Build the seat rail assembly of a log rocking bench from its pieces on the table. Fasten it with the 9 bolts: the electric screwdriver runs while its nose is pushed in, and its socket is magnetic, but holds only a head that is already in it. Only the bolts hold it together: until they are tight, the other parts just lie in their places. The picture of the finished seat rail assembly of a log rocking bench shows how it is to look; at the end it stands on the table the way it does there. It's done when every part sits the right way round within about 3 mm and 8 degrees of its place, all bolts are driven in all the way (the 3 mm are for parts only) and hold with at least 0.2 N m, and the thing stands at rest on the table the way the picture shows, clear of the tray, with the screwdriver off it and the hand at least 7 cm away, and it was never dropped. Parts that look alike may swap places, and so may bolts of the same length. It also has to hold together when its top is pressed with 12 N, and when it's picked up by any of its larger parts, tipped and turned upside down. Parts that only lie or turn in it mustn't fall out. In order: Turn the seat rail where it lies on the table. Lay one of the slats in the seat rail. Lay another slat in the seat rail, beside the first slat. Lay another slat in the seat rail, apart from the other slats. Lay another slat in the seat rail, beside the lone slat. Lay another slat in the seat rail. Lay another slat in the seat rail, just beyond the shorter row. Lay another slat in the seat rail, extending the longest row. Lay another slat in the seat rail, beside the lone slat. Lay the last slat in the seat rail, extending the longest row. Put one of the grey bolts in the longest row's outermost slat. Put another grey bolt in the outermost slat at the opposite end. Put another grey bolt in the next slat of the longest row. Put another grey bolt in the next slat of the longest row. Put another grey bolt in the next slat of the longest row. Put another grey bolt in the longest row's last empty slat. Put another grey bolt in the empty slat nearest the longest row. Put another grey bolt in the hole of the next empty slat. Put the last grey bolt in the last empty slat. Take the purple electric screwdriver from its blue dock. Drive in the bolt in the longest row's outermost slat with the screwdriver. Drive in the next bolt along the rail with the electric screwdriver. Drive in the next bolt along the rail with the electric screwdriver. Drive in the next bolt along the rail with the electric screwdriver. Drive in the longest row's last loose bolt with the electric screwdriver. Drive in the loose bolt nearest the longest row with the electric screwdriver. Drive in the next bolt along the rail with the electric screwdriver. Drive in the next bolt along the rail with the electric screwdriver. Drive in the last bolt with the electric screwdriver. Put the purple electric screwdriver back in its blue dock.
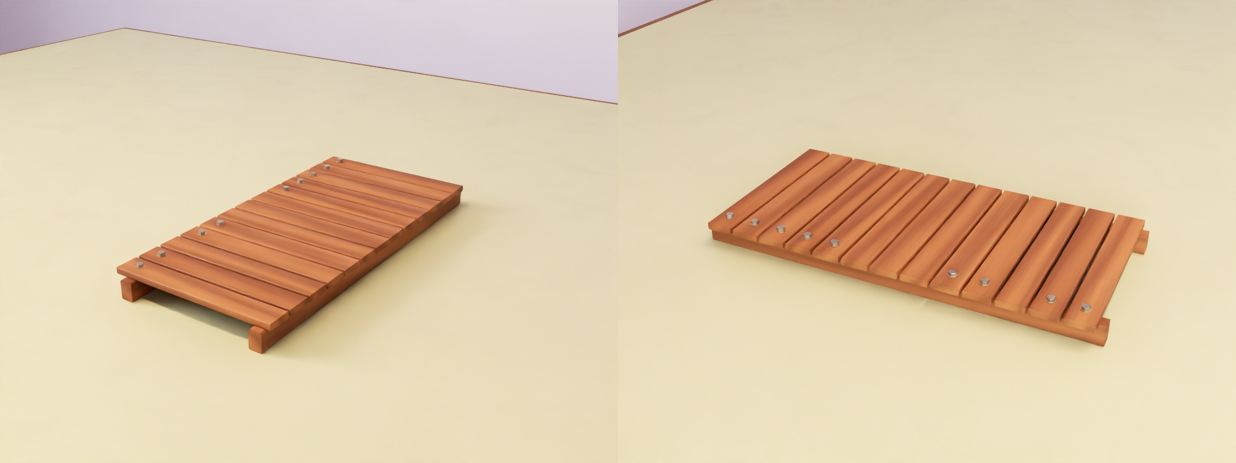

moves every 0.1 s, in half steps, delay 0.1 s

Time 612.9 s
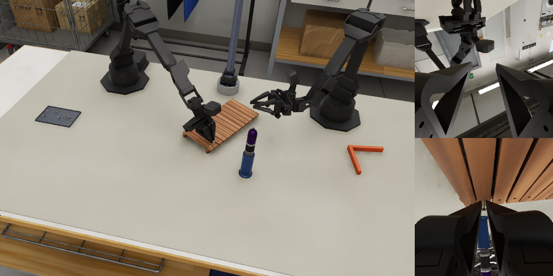C544 R509715469549578460565498576006 L539675475401499487513475404035

hold
hold
hold
hold
hold
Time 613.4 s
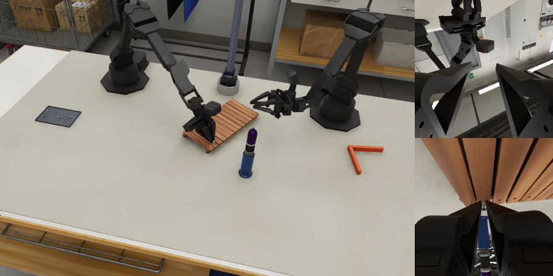C544 R509715469549578460565498576006 L539675475401499487513475404035

hold
R499490494498500498500
R501470494496500496500
R503454492493500495500
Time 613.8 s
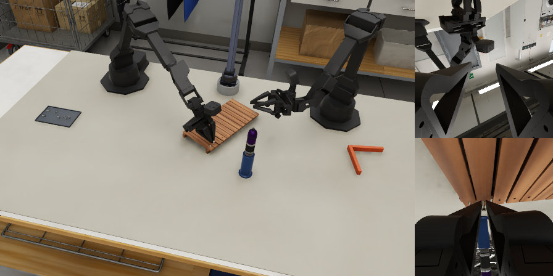C544 R509715469549578460565498576006 L539675475401499487513475404035

R503446490
R505444487493502493500
R507442485
hold
R507454485493500495500
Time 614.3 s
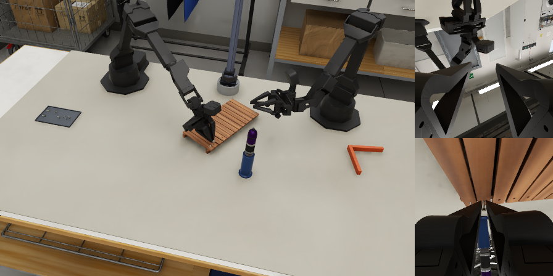C544 R509715469548578461565498576006 L539675475401499487513475404035

R507466487495500494500
R503478488498500496500
R503490490
R501496492498502498500
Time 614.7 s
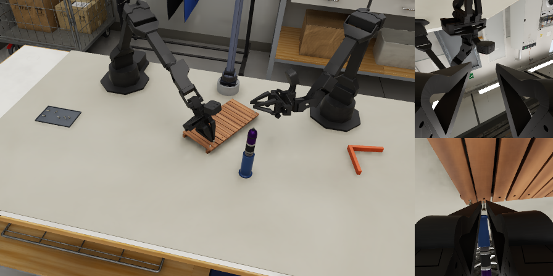C544 R509714469549578461565498576006 L539675475401499487513475404035

R501500494
R501498494
R502496496
hold
